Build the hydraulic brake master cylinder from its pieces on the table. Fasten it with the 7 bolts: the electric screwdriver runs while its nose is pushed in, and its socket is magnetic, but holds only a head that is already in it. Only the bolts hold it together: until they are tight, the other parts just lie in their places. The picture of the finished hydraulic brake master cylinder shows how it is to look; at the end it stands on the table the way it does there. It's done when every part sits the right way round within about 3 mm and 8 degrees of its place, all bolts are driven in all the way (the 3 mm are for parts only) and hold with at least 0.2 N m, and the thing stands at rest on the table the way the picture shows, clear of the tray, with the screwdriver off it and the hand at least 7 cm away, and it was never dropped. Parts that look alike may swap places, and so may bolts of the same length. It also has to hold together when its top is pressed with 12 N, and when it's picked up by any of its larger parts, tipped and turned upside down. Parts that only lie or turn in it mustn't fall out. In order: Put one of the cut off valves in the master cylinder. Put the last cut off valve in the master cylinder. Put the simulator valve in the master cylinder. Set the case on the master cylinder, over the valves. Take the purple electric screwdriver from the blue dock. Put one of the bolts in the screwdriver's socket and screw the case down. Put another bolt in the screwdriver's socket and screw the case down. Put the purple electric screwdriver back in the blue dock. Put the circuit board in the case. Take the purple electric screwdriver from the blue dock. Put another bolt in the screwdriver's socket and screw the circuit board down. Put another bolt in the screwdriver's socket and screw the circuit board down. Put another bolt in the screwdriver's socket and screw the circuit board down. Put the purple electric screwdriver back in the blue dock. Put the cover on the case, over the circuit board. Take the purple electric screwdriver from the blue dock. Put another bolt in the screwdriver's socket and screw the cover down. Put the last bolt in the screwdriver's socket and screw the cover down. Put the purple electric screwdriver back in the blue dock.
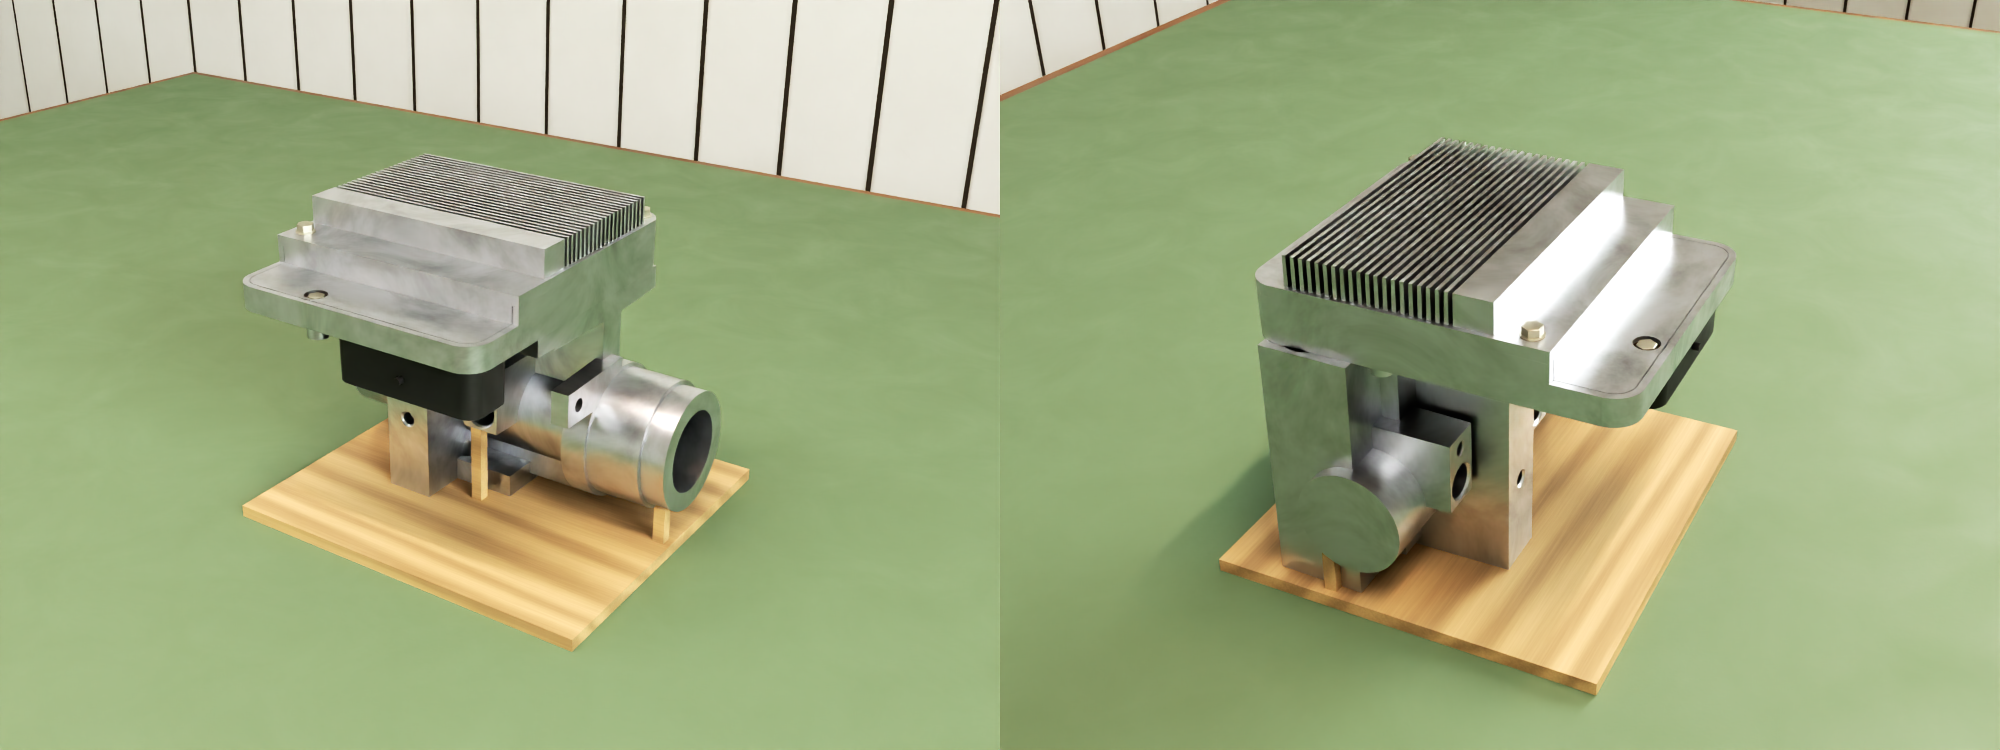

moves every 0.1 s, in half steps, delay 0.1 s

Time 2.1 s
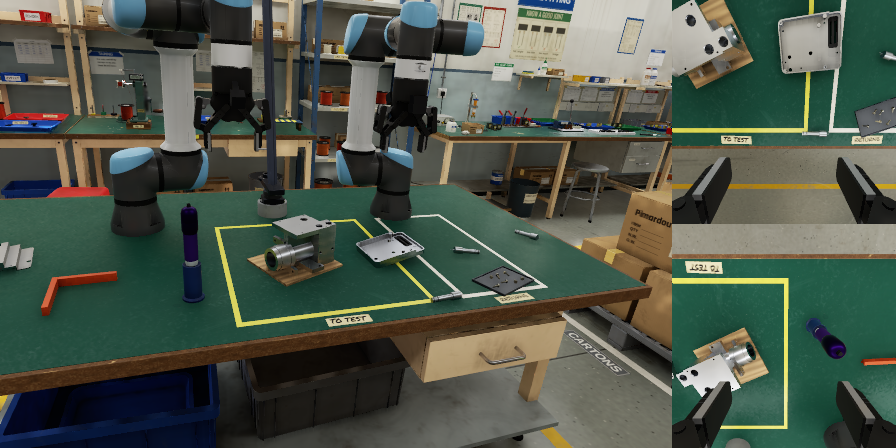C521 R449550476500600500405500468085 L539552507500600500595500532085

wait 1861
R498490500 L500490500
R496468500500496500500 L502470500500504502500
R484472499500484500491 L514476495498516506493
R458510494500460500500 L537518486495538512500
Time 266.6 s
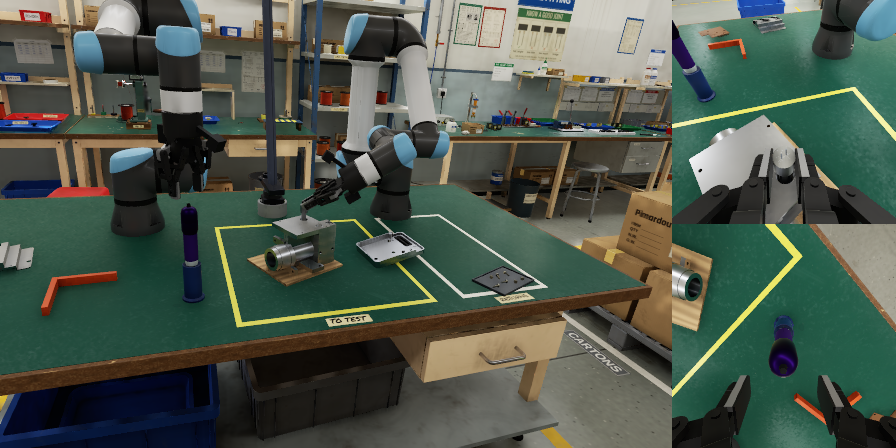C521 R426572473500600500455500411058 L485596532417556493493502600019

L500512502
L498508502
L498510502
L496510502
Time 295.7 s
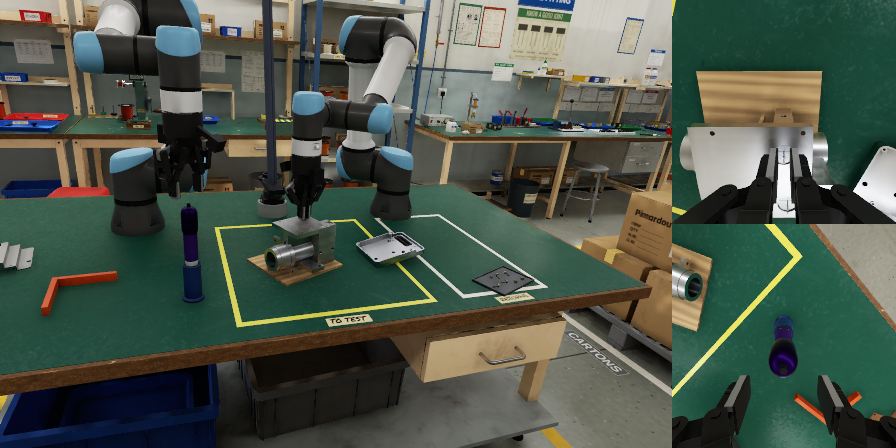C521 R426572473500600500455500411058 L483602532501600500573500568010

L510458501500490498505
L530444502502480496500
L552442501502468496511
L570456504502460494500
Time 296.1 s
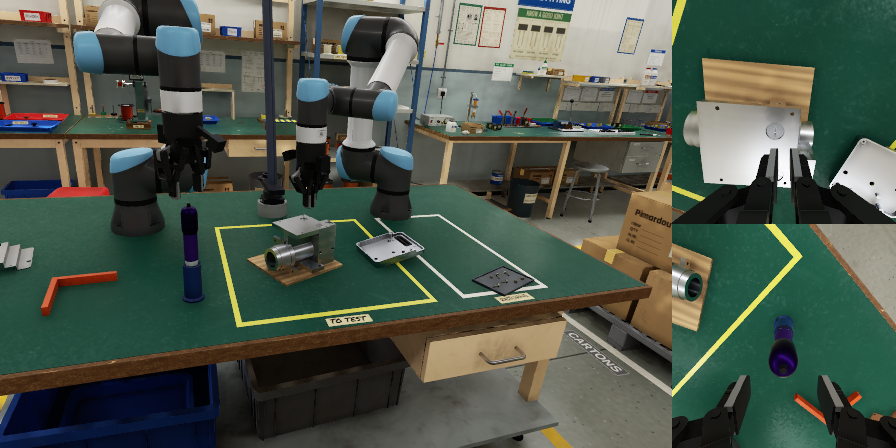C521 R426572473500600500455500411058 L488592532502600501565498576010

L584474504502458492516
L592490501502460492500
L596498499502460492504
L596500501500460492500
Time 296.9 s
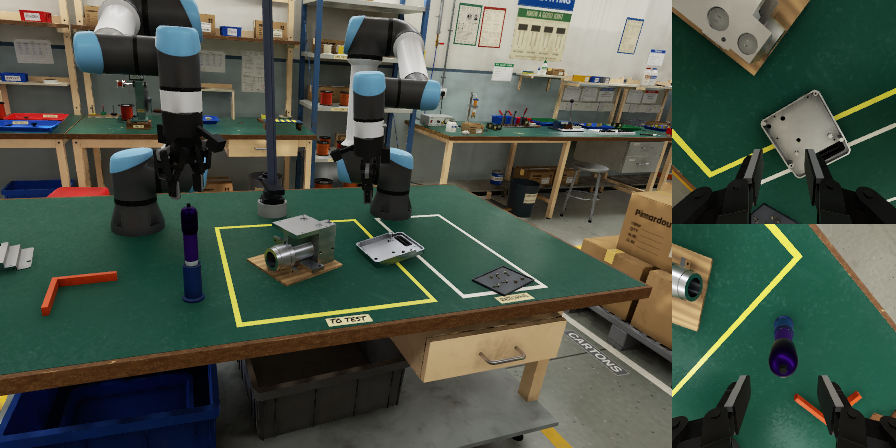C521 R426572473500600500455500411058 L527588533510599505509494599042

L592528505499458490505
L578546504499458488500
L562564499497458488504
L544576498497464490500
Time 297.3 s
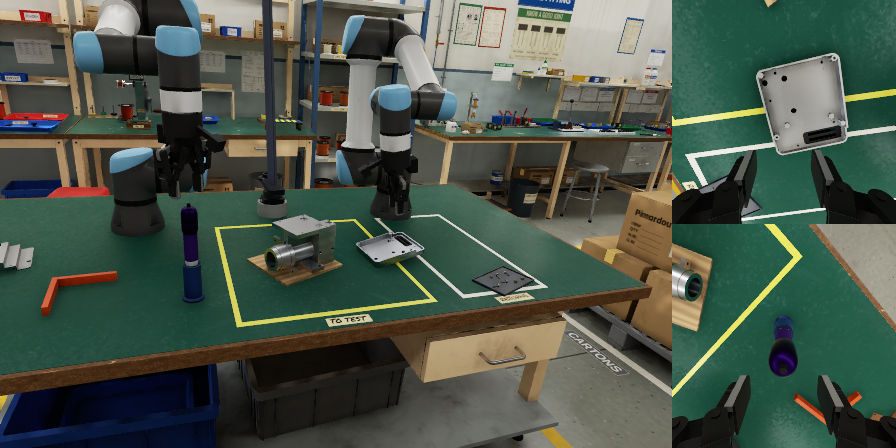C521 R426572473500600500455500411058 L545596533514599508477496597052

L532582502496472492500
L516570503496484494500
L504550502
L500526500
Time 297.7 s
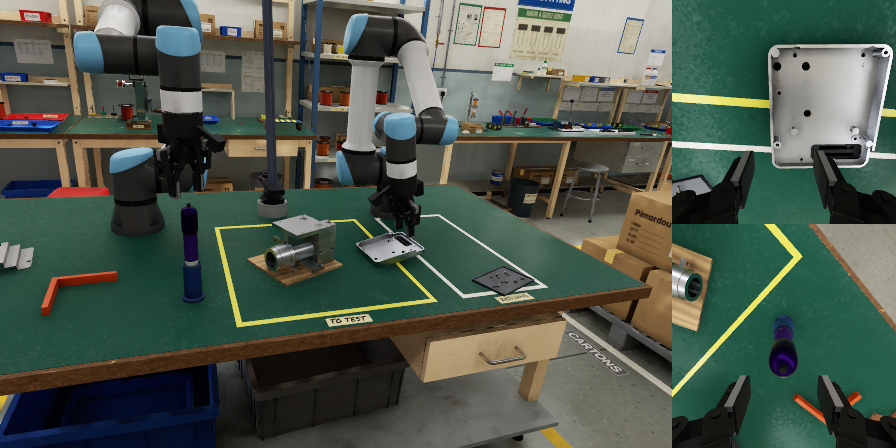C521 R426572473500600500455500411058 L551611534517598509460499592052

L500508500
L500502500500500500500
hold
hold
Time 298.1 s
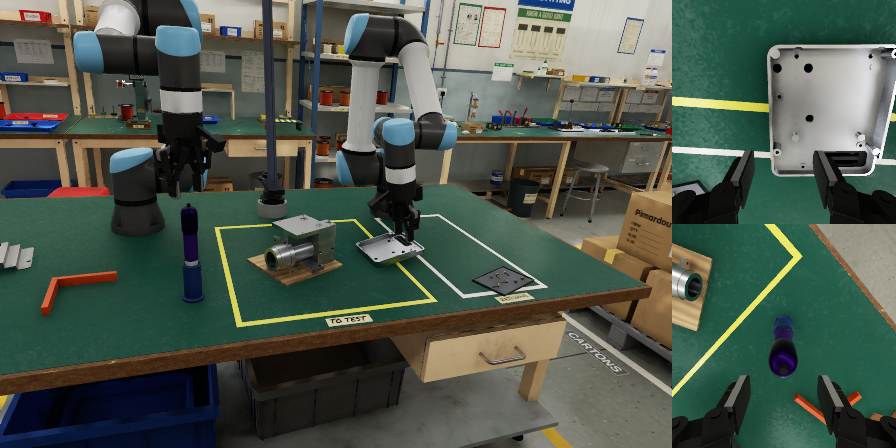C521 R426572473500600500455500411058 L551613534518598509460499592052

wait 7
L500500500500500500495
L502514502
L506534504500500500495
L510542506
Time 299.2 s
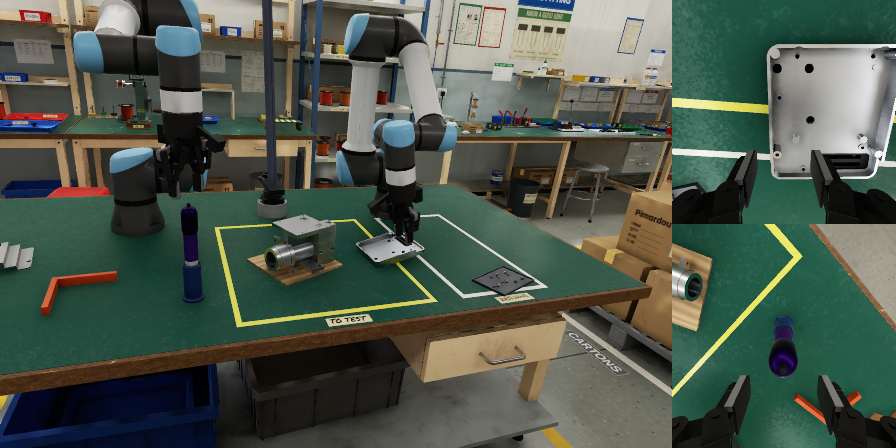C521 R426572473500600500455500411058 L552616534518598509460499592043

L510540505
L508536502
L506530502
L504520502
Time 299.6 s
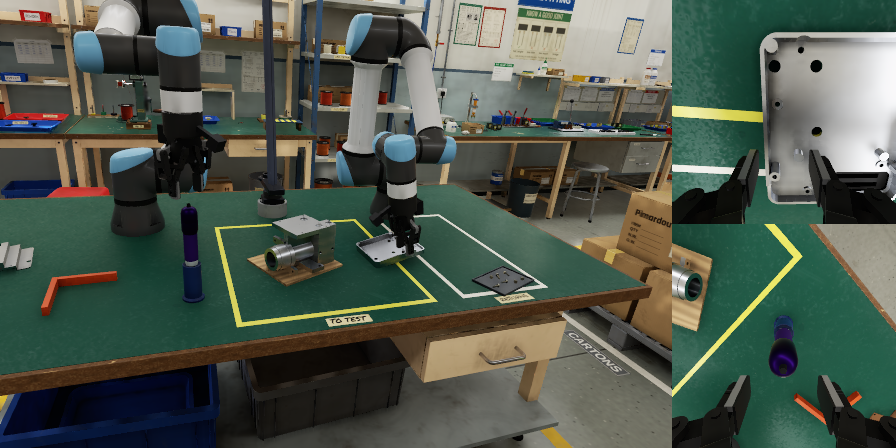C521 R426572473500600500455500411058 L554624535518598509460499592044

hold
hold
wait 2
L500500500500500500460
L500500500500500500460
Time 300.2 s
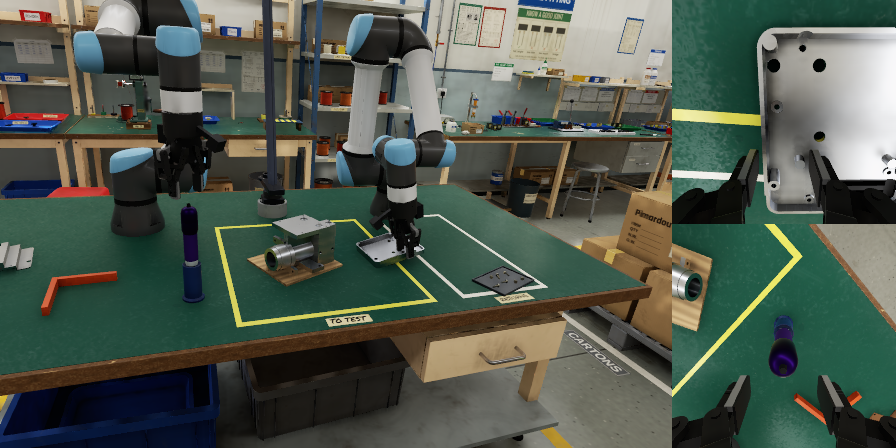C521 R426572473500600500455500411058 L554626535518598509460499592044

L500500500500500500461
hold
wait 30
L500494500
L500474500
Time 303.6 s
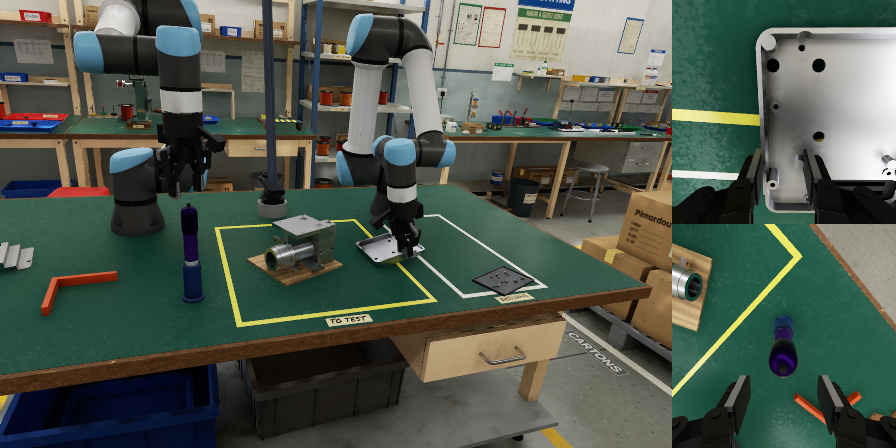C521 R426572473500600500455500411058 L554626535518598509460499592034

L500448502
L498420500502508502500
L494410500504520502500
L488422499508540504500
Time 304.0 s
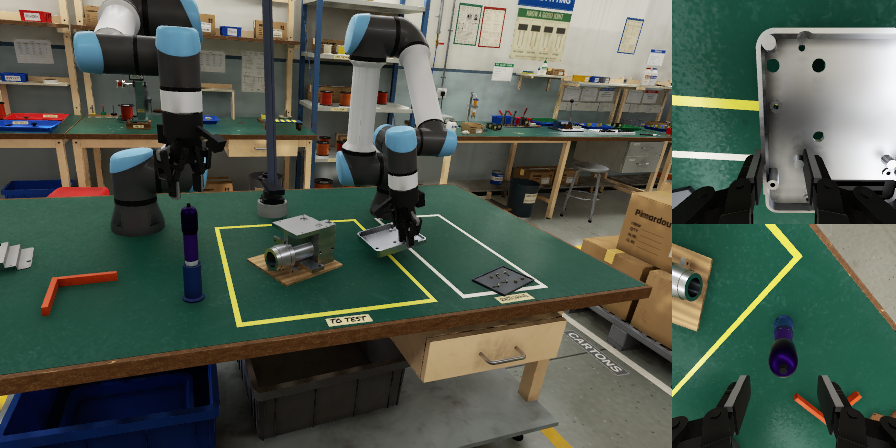C521 R426572473500600500455500411058 L554615535518598508463499593034

L482440499512556507500
L474460499512562509500
L468470496512564509500
L464478496510564508500
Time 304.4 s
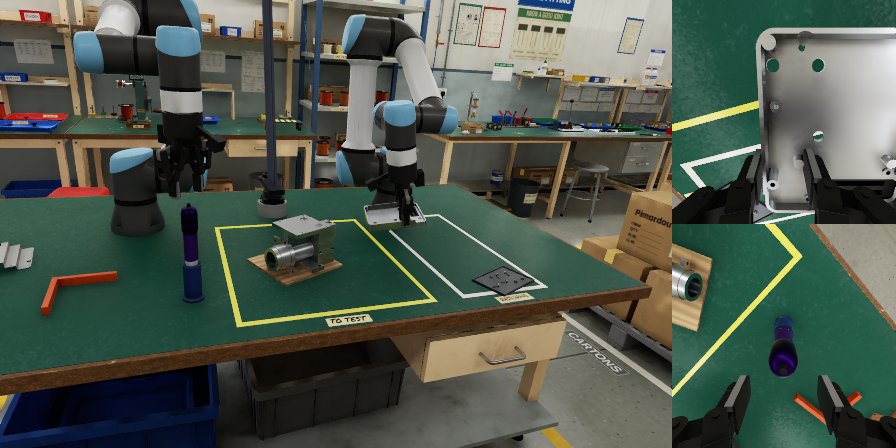C521 R426572473500600500455500411058 L550602535517598507500493600034

L462482498510564508500
L460484498510564508500
L460484498510564508500
L462486498510562506500
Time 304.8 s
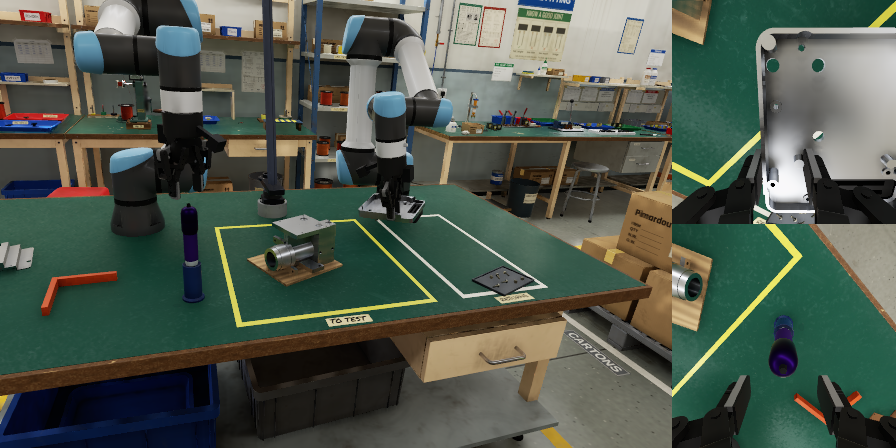C521 R426572473500600500455500411058 L541598534515599506549487586034

L462486498510562506500
L458486498508562506500
L456488498508562508500
L456488500508564506500
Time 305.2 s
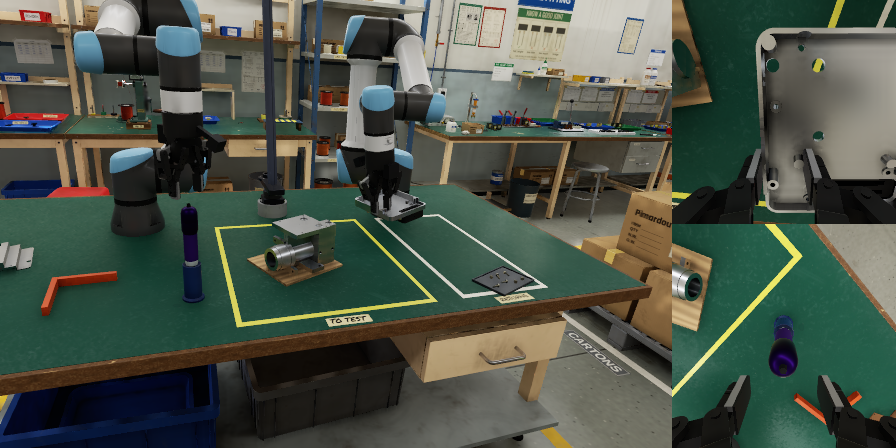C521 R426572473500600500455500411058 L533595534513599505584486553034

L456488500508564506500
L454488500506564506500
L454490498506564506500
L456490498506564506500
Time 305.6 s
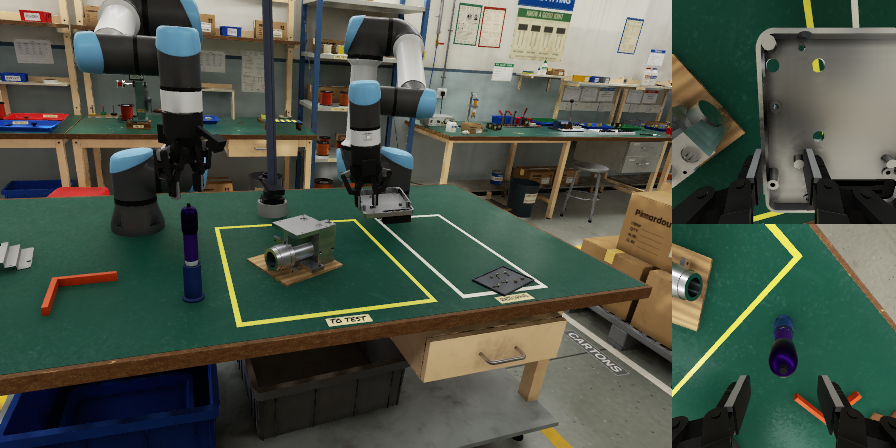C521 R426572473500600500455500411058 L523593534511599504599489505034

L456488498506562504500
L456488498506562504500
L456488498506564504500
L458490498504564506500
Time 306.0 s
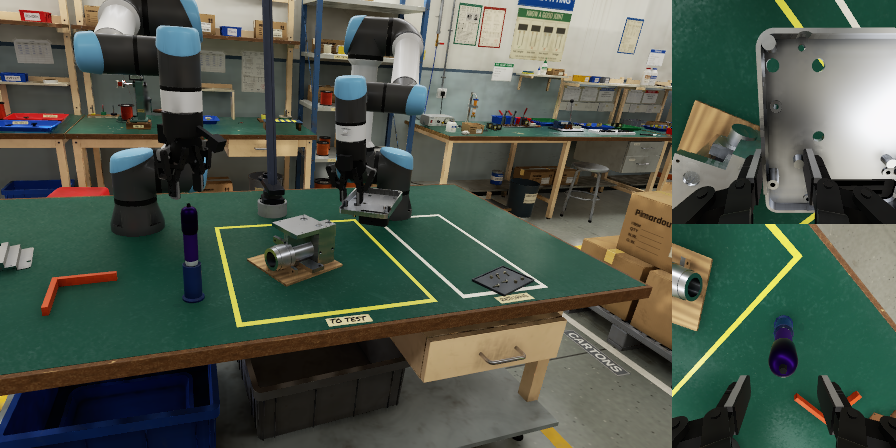C521 R426572473500600500455500411058 L513591533509600504590494457034

L458490498504564506500
L458490498504562504500
L458490498502562504500
L456488498502564506500
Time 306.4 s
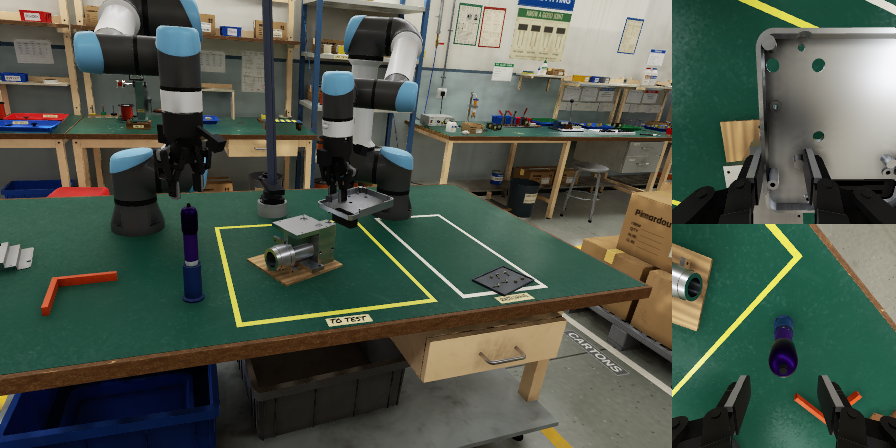C521 R426572473500600500455500411058 L503589533506600503559499419034

L458490498502564504500
L458490498502564504500
L458490498500564504500
L458490498500562504500
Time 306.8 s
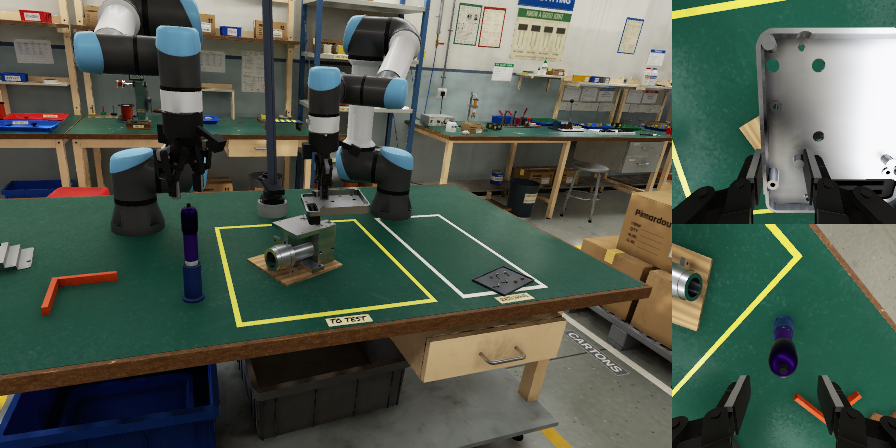C521 R426572473500600500455500411058 L494587532504600503512502401034

L456490498500564504500
L456492498500564504500
L456494498500564506500
L456498498498564506500
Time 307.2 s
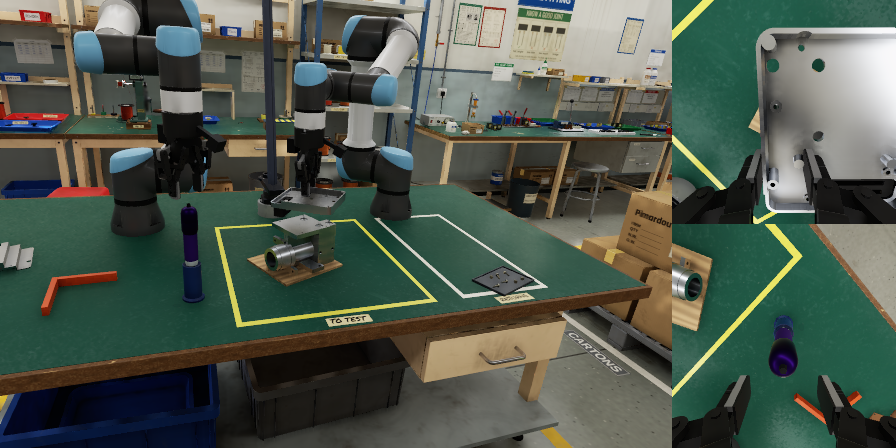C521 R426572473500600500455500411058 L484585532502600502464502407034

L458502498498560504500
L472518499498540502500
L488528501498520502500
L496518502
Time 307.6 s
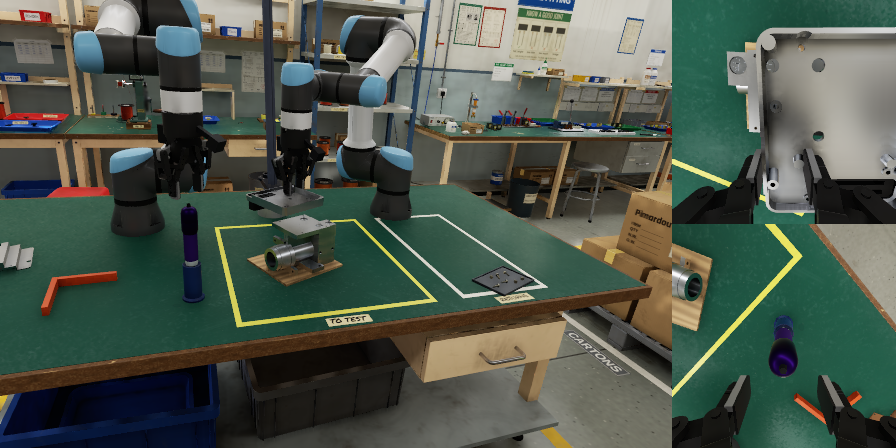C521 R426572473500600500455500411058 L476587531500600501429501430034

hold
hold
hold
hold
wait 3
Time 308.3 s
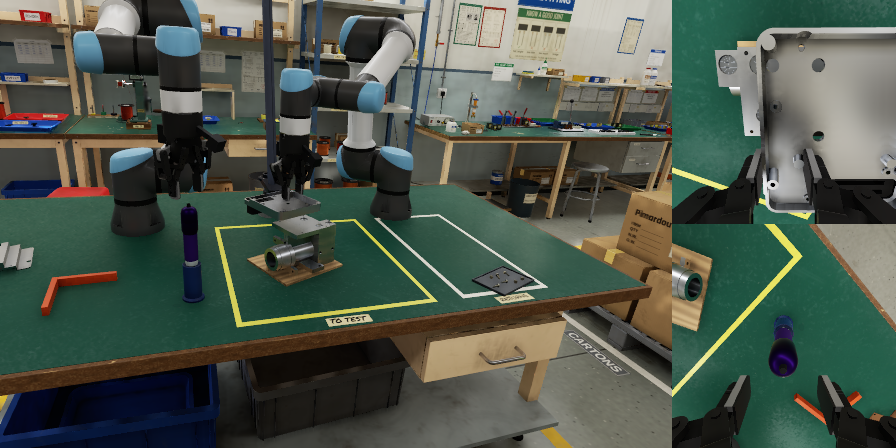C521 R426572473500600500455500411058 L475589532500600501427500432034

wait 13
L508504506
L521510517
L529516525498500502500
L531518528
L531518526
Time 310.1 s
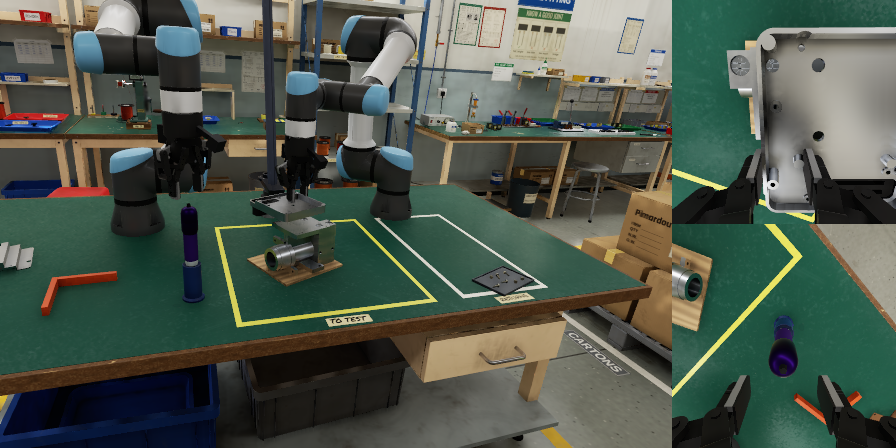C521 R426572473500600500455500411058 L479592535499600501427500432034

L529518523
L521520517
L510522506
L504518502
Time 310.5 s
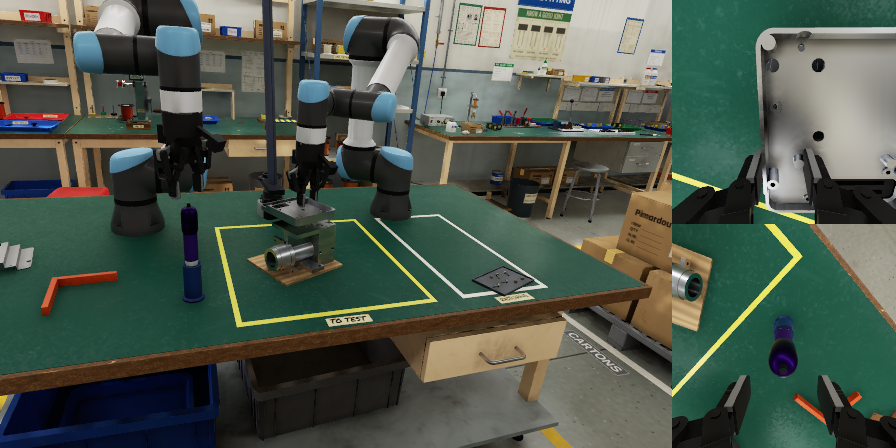C521 R426572473500600500455500411058 L485596540499600500427499432034

L502506500500500502500
hold
hold
hold
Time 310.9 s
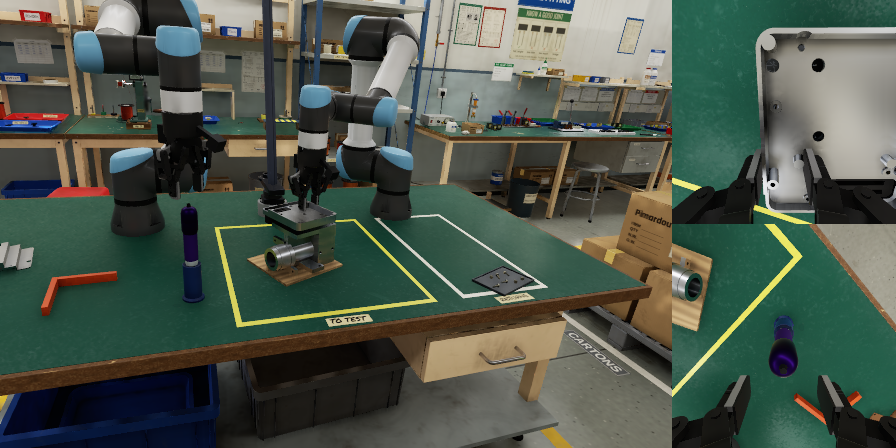C521 R426572473500600500455500411058 L486599540498600501427499432034

hold
hold
L498500502
L498500504500502500500
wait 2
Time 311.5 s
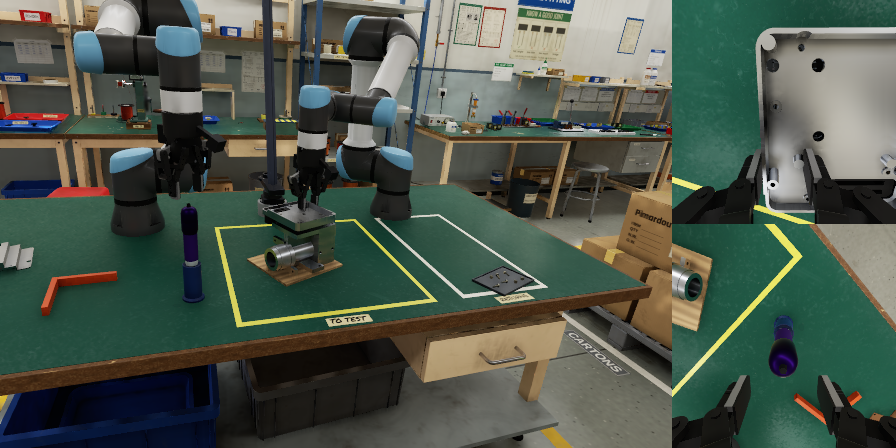C521 R426572473500600500455500411058 L485599541498600501426500432034

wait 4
L500500500
L500500500498498500500
L500500498
L500500498
hold
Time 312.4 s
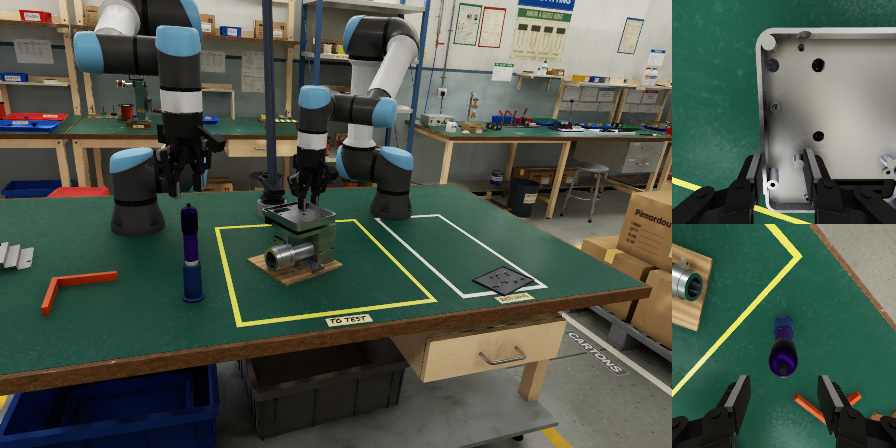C521 R426572473500600500455500411058 L485599540499600501427499432034

hold
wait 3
L500502500
L500506500
L500508500
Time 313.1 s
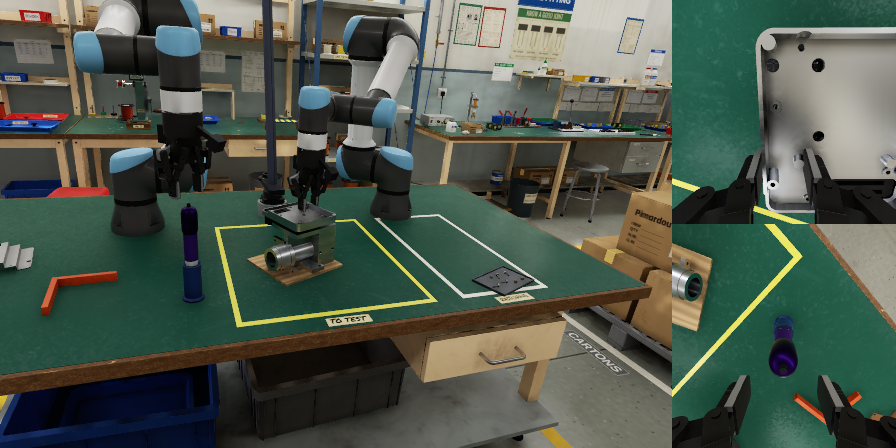C521 R426572473500600500455500411058 L485600540499600501427499432034

L500508500
L500508500
L500506500
L500498500
